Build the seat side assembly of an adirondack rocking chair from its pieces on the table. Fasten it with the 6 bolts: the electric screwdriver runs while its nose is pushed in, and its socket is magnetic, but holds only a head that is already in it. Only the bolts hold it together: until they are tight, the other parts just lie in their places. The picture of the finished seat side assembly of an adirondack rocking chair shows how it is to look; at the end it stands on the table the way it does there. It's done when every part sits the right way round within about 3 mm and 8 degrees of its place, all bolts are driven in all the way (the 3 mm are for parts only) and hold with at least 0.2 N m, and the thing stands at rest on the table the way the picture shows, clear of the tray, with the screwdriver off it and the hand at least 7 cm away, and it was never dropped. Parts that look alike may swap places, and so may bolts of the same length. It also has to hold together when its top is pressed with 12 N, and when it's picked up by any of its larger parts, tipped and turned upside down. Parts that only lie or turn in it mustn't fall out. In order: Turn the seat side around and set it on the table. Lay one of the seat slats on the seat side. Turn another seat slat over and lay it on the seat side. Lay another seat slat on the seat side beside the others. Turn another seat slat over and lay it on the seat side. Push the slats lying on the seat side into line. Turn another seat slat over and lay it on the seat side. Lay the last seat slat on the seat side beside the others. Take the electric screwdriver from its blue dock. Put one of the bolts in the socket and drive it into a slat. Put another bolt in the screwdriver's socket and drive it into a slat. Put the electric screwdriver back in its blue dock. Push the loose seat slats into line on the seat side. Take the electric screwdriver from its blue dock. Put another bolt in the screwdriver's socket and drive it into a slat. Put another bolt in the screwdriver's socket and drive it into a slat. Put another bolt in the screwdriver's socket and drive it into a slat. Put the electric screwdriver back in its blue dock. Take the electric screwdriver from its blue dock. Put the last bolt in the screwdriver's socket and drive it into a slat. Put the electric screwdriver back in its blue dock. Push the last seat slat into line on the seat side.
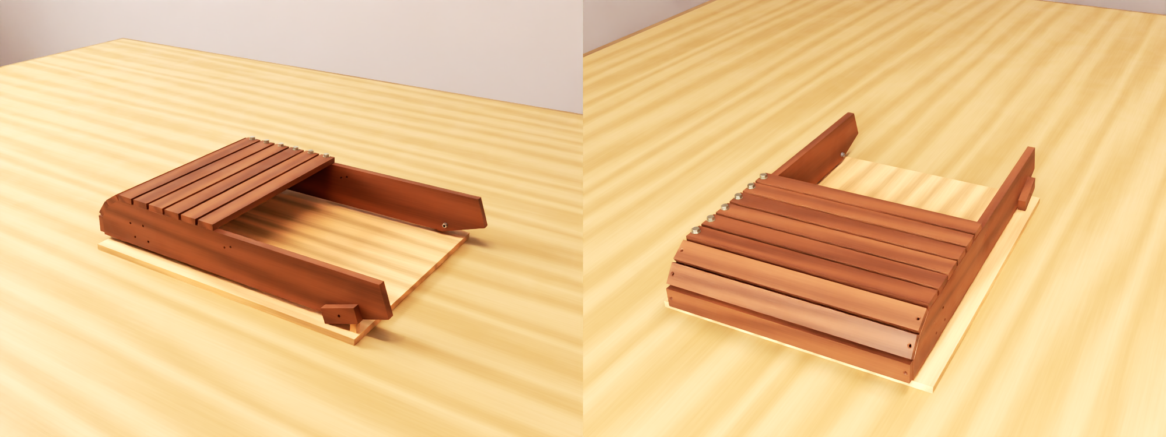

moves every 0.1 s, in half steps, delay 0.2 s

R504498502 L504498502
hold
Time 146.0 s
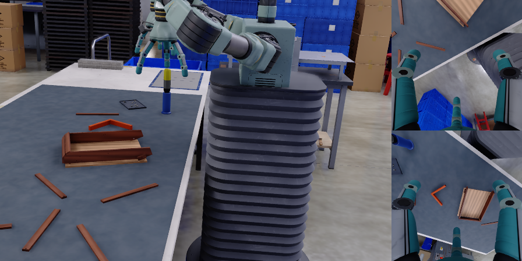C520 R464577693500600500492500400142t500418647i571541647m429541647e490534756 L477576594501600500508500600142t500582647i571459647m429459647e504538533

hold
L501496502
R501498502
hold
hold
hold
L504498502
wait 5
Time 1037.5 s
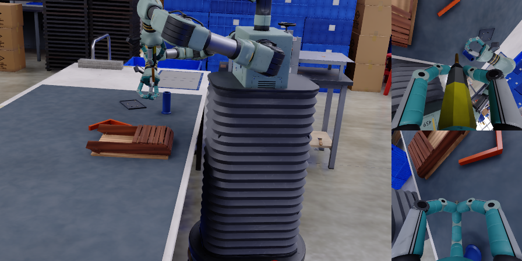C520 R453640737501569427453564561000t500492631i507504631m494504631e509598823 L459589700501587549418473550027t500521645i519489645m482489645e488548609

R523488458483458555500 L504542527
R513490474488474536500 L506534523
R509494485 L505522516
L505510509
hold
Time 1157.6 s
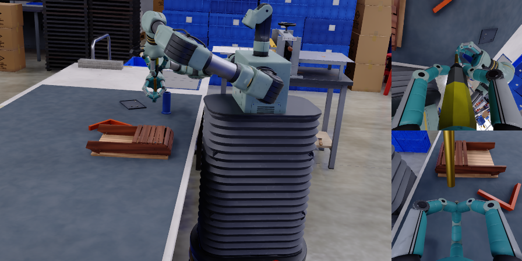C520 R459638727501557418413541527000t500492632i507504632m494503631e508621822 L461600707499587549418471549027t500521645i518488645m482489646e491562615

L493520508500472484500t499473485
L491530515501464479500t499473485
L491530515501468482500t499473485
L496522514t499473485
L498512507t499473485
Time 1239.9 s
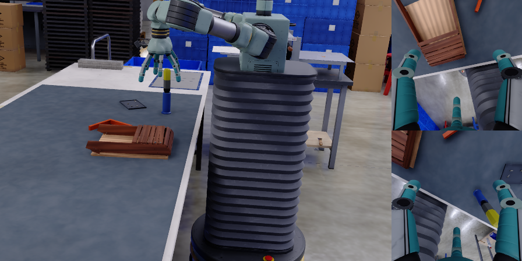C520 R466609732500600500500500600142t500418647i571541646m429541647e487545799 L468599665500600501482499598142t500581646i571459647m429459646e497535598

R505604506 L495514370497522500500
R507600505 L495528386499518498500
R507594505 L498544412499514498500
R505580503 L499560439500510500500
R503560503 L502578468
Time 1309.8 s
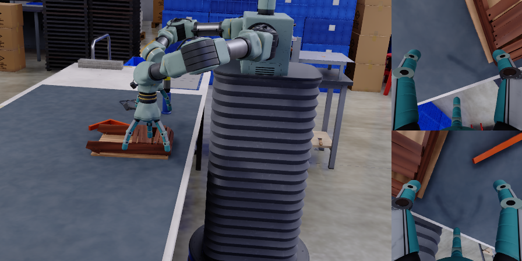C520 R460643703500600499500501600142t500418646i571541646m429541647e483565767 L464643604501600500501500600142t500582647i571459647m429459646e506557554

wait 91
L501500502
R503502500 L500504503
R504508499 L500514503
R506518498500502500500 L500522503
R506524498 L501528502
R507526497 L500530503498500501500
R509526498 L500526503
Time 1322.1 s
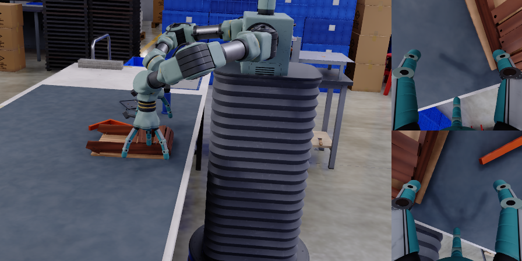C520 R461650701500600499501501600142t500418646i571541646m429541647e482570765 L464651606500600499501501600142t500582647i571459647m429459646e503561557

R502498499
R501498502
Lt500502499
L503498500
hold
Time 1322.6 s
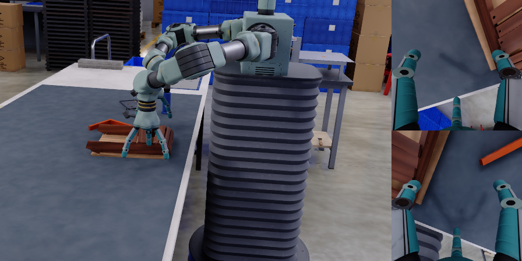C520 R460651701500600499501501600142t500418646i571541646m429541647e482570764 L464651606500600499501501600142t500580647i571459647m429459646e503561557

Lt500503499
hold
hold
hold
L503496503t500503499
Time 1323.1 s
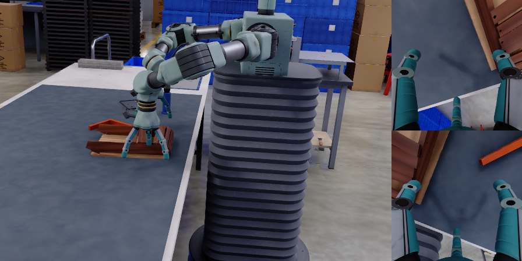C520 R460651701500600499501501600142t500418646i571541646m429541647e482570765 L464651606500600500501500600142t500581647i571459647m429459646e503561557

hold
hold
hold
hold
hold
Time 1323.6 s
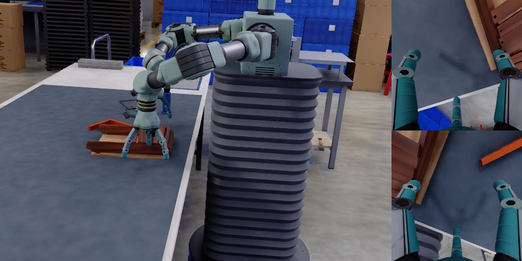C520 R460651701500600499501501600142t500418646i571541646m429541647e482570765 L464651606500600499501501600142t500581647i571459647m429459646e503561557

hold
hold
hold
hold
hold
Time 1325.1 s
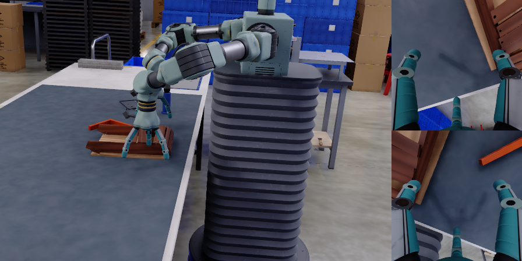C520 R460651701500600499501501600142t500418646i571541646m429541647e482570765 L464651606500600499501501600142t500581647i571459647m429459646e503561557

hold
hold
hold
Lt500505497
hold
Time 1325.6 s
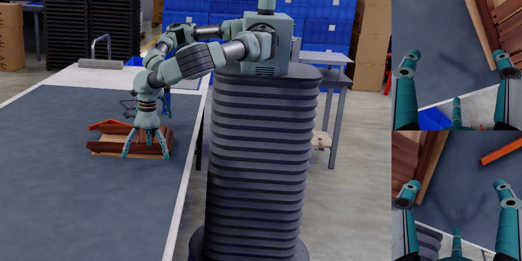C520 R460651701500600499501501600142t500418646i571541646m429541647e482570765 L464651606500600499501501600142t500582647i571459647m429459646e503561557

Lt500504498
Lt500503499
hold
hold
hold
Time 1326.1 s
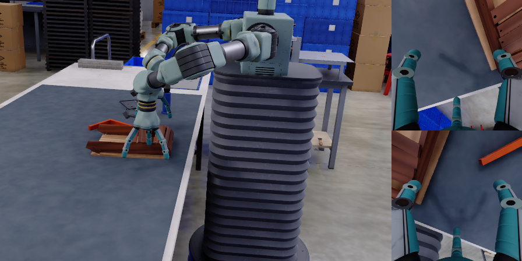C520 R460651701500600499501501600142t500418646i571541646m429541647e482570765 L464651606500600499501501600142t500582646i571459647m429459646e503561557

Lt500503499
hold
hold
Lt500503500
hold
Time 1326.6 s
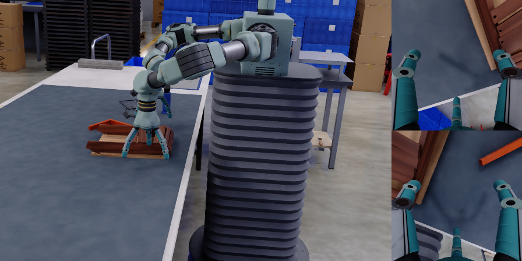C520 R460651701500600499501501600142t500418646i571541646m429541647e482570765 L464651606500600499501501600142t500582646i571459647m429459646e503561557

Lt500502500
Lt500502499
hold
hold
Lt500502498
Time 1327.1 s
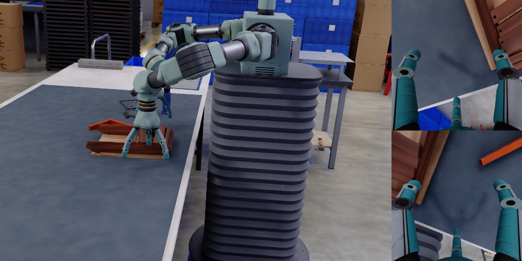C520 R460651701500600499501501600142t500418646i571541646m429541647e482570765 L464651606500600500501500600142t500582647i571459647m429459646e503561557

hold
hold
hold
hold
Lt500502500
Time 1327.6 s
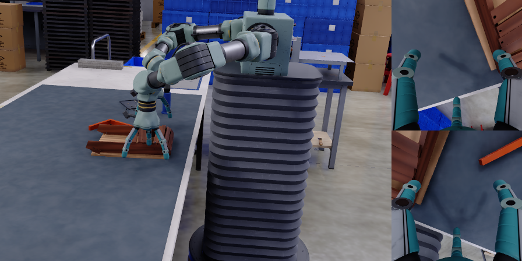C520 R460651701500600499501501600142t500418646i571541646m429541647e482570765 L464651606500600499501501600142t500582646i571459647m429459646e503561557

hold
hold
hold
hold
hold
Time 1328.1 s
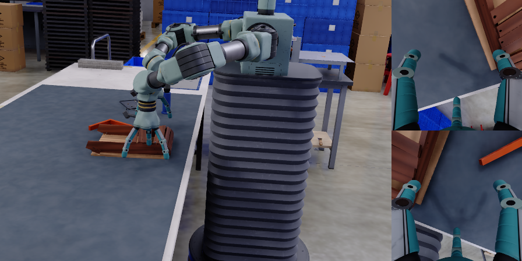C520 R460651701500600499501501600142t500418646i571541646m429541647e482570765 L464651606500600500501500600142t500582647i571459647m429459646e503561557

hold
hold
hold
hold
hold
hold
hold
hold
hold
hold
Lt500503499
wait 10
Lt500503498
hold
hold
hold
Lt500503499
hold
hold
hold
hold
hold
L503498503
Lt500503500
hold
hold
hold
hold
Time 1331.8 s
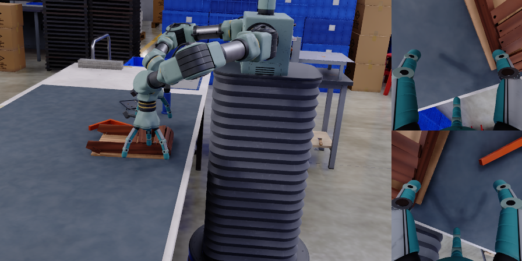C520 R460651701500600499501501600142t500418646i571541646m429541647e482570765 L464651606500600500501500600142t500582647i571459647m429459646e503561557

Lt500504498
hold
hold
Lt500504498
L503496503
Lt500504497
hold
hold
hold
Lt500504499
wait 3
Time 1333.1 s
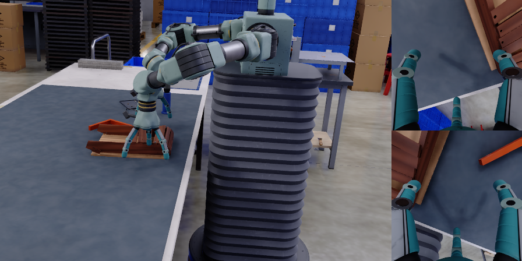C520 R460651701500600499501501600142t500418646i571541646m429541647e482570765 L464651606500600499501501600142t500582646i571459647m429459646e503561557

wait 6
Lt500504499
hold
hold
Lt500503499
hold
hold
hold
Lt500504499
hold
hold
Lt500504498
hold
hold
Lt500504498
hold
hold
Lt500505498
hold
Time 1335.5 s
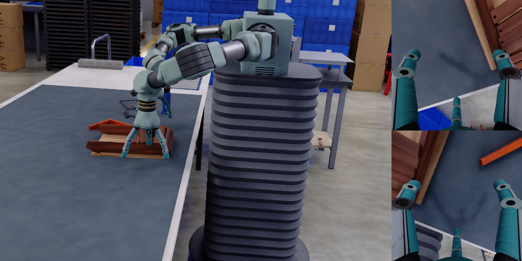C520 R460651701500600499501501600142t500418646i571541646m429541647e482570765 L464651606500600499501501600142t500582647i571459647m429459646e503561557

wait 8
Lt500505497
hold
hold
Lt500505498
Lt500504499
Lt500503499
Lt500503499
Rt500499500 Lt500502499
Lt500502500
hold
Lt500502500
hold
hold
hold
hold
hold
hold
hold
Lt500503499
Rt500500501 Lt500503498
hold
hold
Lt500503499
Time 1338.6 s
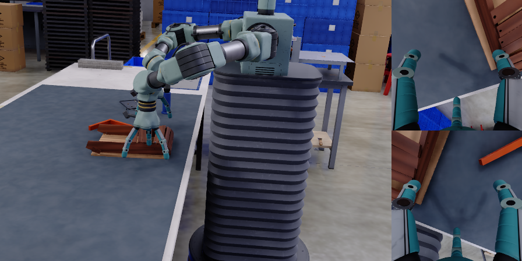C520 R460651701500600499501501600142t500418647i571541646m429541647e482570765 L464651606500600500501500600142t500582647i571459647m429459646e503561557

Rt500499499
Lt500502500
hold
Rt500499499
Lt500502499
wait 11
Rt500499500
hold
hold
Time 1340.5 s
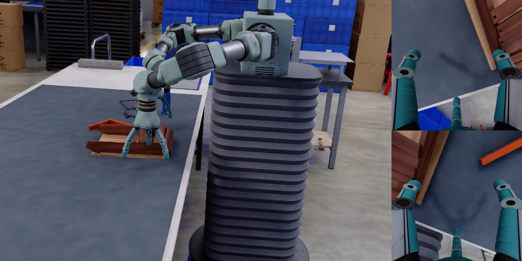C520 R460651701500600499501501600142t500418647i571541646m429541647e482570765 L464651606500600500501500600142t500581647i571459647m429459646e503561557

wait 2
L503496503
R503498500 L503496503502500499500
R502500499501500502500 L501496504
R502498499 Lt500502499
hold
Rt500498499 Lt500502499
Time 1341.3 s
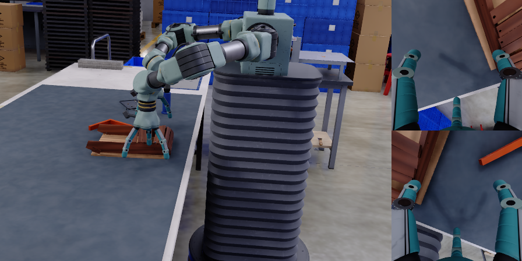C520 R460651701500600500501500600142t500419647i571541646m429541647e482570764 L464651606501600500501500600142t500581647i571459647m429459646e503561557

hold
hold
Rt500497498
hold
hold
Rt500496499 Lt500502500
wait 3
Lt500503499
Lt500503498
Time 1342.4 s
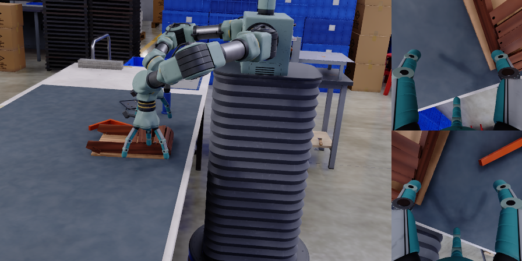C520 R460651700499600500501500600142t500419647i571541646m429541647e482570764 L464651607501600500501500600142t500580647i571459647m429459646e503561557

Lt500504498
hold
R506498501
Rt500496498 L504496502
R510496500
R511496501
R513496500 L504496502
R511498501t500495499
R511498501 L505496503
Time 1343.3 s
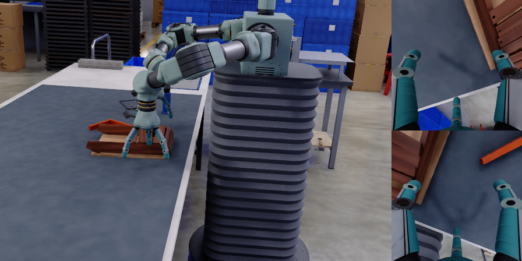C520 R461650700499600500501500600142t500418646i571541646m429541647e482570764 L464651606501600500501500600142t500580647i571459647m429459646e503561557

R510498502
R511498501 L505496503t500504498
R511498501t500496498
R511498501
R510498502
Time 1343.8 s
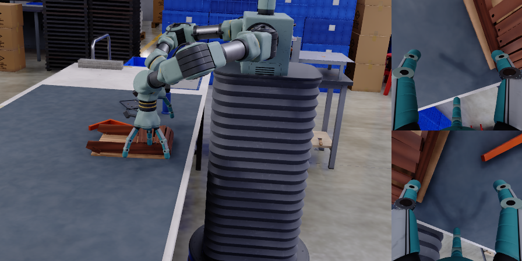C520 R463650701499600500501500600142t500418647i571541646m429541647e482570765 L464651607501600500501500600142t500580647i571459647m429459646e503561557

R510498502 L503496500
R510498502t500496498 Lt500504499
R510498502 L502498499
R508498501 Lt500503499
R507496502 L500500500
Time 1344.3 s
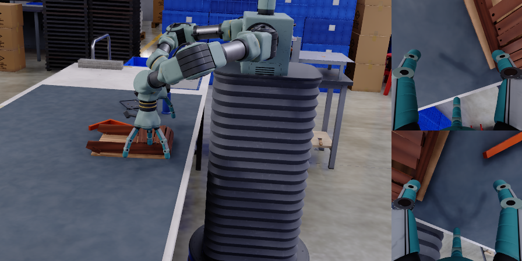C520 R464650701499600500501500600142t500417646i571541646m429541647e482570765 L464651606501600500501500600142t500581647i571459647m429459646e503561556

L500498500t500502499
Rt500498499
L502496499t500502500
Rt500499499
R503498503 L503496497t500501500
R501498504t500500499 L503496495
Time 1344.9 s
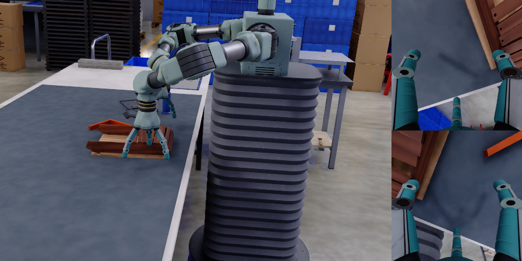C520 R465650701499600500501500600142t500416646i571541646m429541647e482570766 L464651606501600500501500600142t500581647i571459647m429459646e503561556

R501498507t500501500 L503496495
R502498509t500502501 L503496495
R502498509 L502496496
R503498507t500501501
hold
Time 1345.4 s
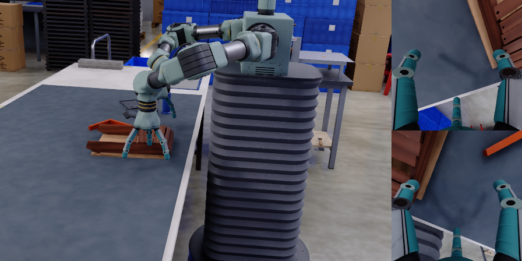C520 R465650702499600500501500600142t500417646i571541646m429541647e483570766 L464651605501600500501500600142t500582647i571459647m429459646e504561556

hold
R503498503
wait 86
R498498501 L498498501
R493498501 L496498501
R483498501 L488498502
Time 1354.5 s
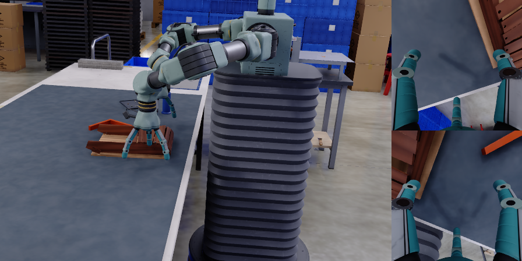C520 R465650702499600500501500600142t500418646i571541646m429541647e483570767 L464651604501600500501500600142t500582647i571459647m429459646e504561556

R476496502 L483496504
R471496503 L480496504
R471498503 L480496504
R473500501 L485498504
R474500500 L491498505
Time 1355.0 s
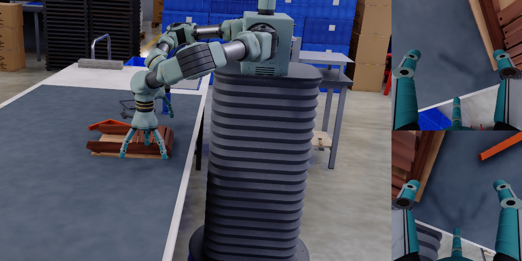C520 R461650702499600500501500600142t500418646i571541646m429541647e482569766 L461651605501600500501500600142t500582647i571459647m429459646e502561557

R480498498 L498498507
L499498508
R495498497 L502496509
R499498496
L502496506
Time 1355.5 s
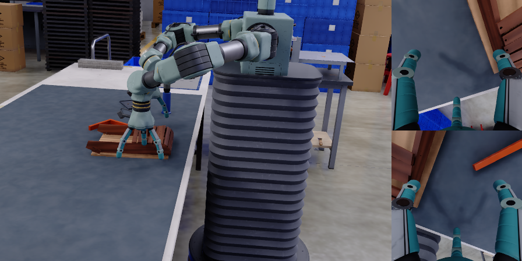C520 R456651702499600500501500600142t500418646i571541646m429541647e482569764 L459651605501600500501500600142t500582647i571459647m429459646e501561558

R502498496
R503496497 L501496504
R503496497 L502496506
hold
R503498497
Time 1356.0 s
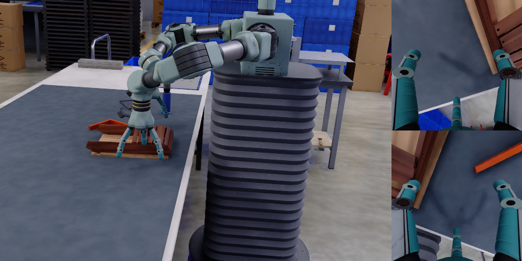C520 R456651701499600500501500600142t500418646i571541646m429541647e482570763 L459651606501600500501500600142t500582647i571459647m429459646e501561558

hold
R503498500
Lt500502499
hold
Rt500498500
Lt500503499
hold
Rt500498499
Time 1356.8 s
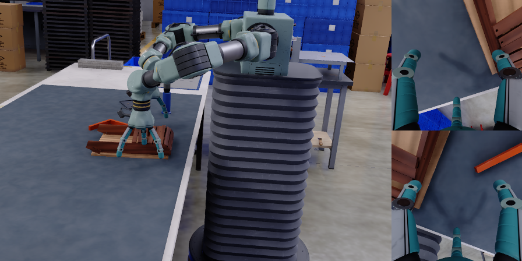C520 R456651700499600500501500600142t500419647i571541646m429541647e482570763 L459651607501600500501500600142t500581647i571459647m429459646e501561559

Rt500497499
Lt500504498
hold
Rt500497498
hold
Lt500504499
hold
Rt500496498 Lt500504499
R504498502 L501496504
R506496501 Lt500504498
R508496501
R511496501t500495498
hold
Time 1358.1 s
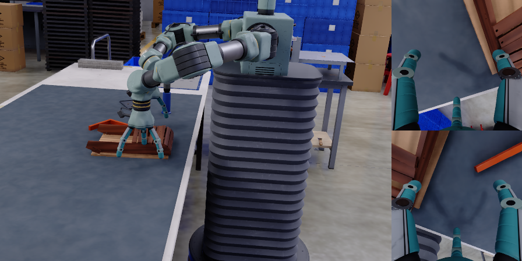C520 R456651701499600500501500600142t500419646i571541646m429541647e482569763 L459651607501600500501500600142t500581647i571459647m429459646e500561559

R511498501 Lt500505498
Rt500495499
R510498500 L501498502
R510498500t500495499
R512498498 L503498500
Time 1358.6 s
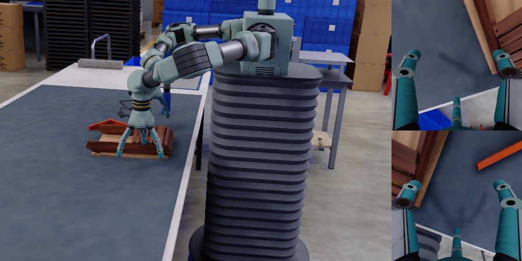C520 R458651701499600500501500600142t500418647i571541646m429541647e482569764 L459651607501600500501500600142t500581647i571459647m429459646e500561559

R512498498 Lt500505498
R512498498t500495498
R510498500
R508498501 L503496500
R508498501t500495497
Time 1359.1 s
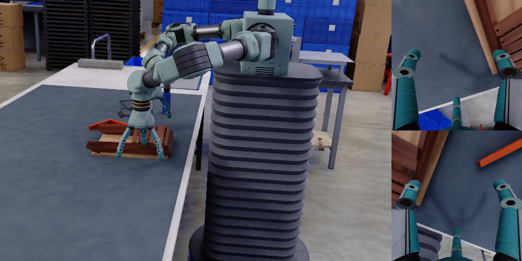C520 R460651701499600500501500600142t500418647i571541646m429541647e482570764 L459651606501600500501500600142t500582647i571459647m429459646e501561558

hold
L503498500
L504498499
R501496502 L503498497
L505498496
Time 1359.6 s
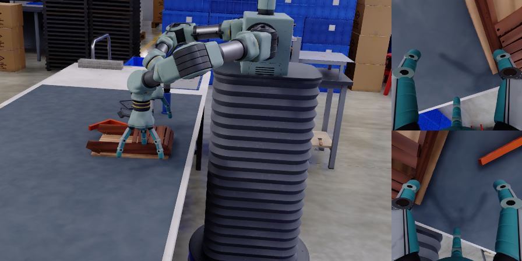C520 R460651701499600500501500600142t500417646i571541646m429541647e482570764 L459651606501600500501500600142t500582646i571459647m429459646e501561558

hold
R502496506t500497499 L502496496
R502498509t500498500 Lt500502499
R503498510t500499500 L500496497t500501500
R502500512
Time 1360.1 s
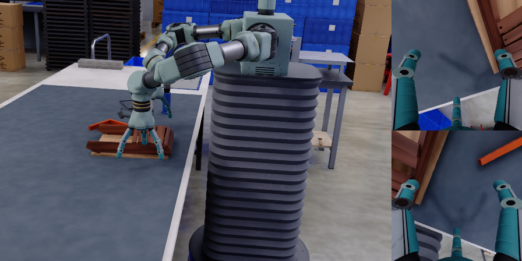C520 R460650701499600500501500600142t500415645i571541646m429541647e482569765 L459651605501600500501500600142t500585645i571459647m429459646e501561558

Rt500503501 Lt500497501
Rt500503501 Lt500497501
Rt500503501
hold
hold
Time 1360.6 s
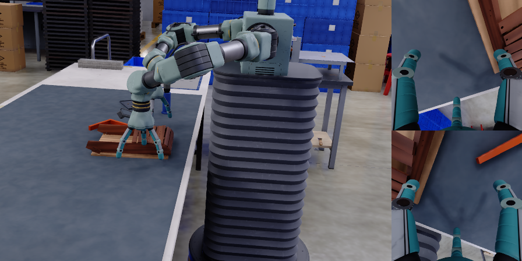C520 R460651702499600500501500600142t500418646i571541646m429541647e482569766 L459651605501600500501500600142t500583646i571459647m429459646e502561558

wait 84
R498498501 L500498500
R493498501 L496498501
R486498501 L488498502
R477498500 L481498502
R473496501 L480498504
R470496501 L481496502
R473496501 L488494504
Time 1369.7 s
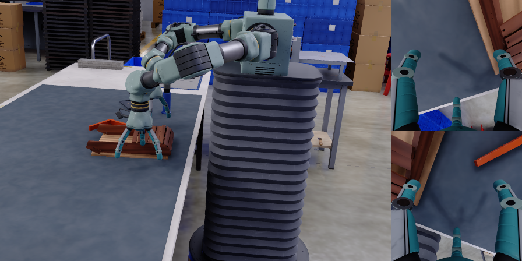C520 R457651702499600500501500600142t500418646i571541646m429541647e482569765 L457651605501600500501500600142t500583646i571459647m429459646e500561559

R477498503 L494494505
R484498500 L499494506
R490498498 L501496507
R498496494
R501496494 L503498507
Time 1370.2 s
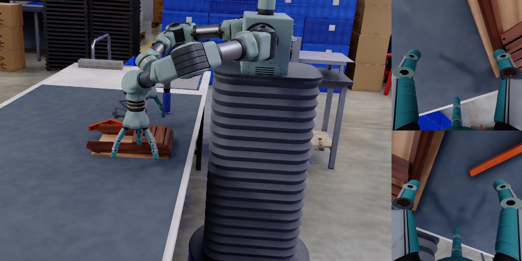C520 R452651702499600500501500600142t500418646i571541646m429541647e481569763 L455651605501600500501500600142t500583646i571459647m429459646e499561560

R502496496 L502498506
R502496496
L502496506
R503496497
R503496497
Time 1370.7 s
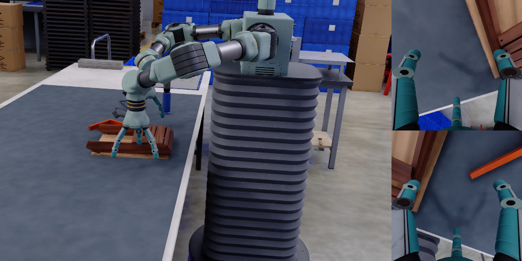C520 R452651701499600500501500600142t500418646i571541646m429541647e481569762 L455651606501600500501500600142t500583646i571459647m429459646e499561560

R502498496
R502498499 L503496503
hold
hold
hold
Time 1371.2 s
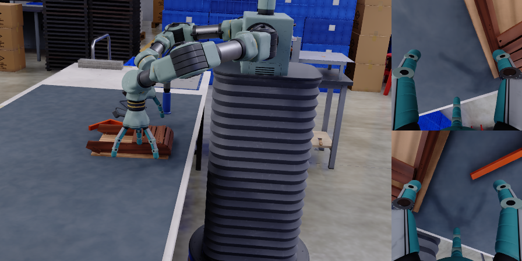C520 R452651700499600500501500600142t500419647i571541646m429541647e481569761 L455651606501600500501500600142t500581647i571459647m429459646e499561560

hold
Rt500498499
hold
hold
hold
Rt500498500 Lt500502499
hold
hold
Rt500497499 Lt500503499
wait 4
R506498501 L500496503t500503499
R508498501t500497498
R511498501 L498496504
R513498503t500496498
R513498503
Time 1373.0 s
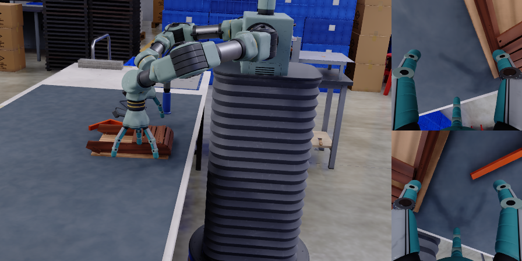C520 R452651701499600500501500600142t500419647i571541646m429541647e481569761 L454651606501600500501500600142t500581647i571459647m429459646e498561561

R510498502 Lt500504499
R510498502
R508498501
R510498500
R510498500 L504496502t500505498
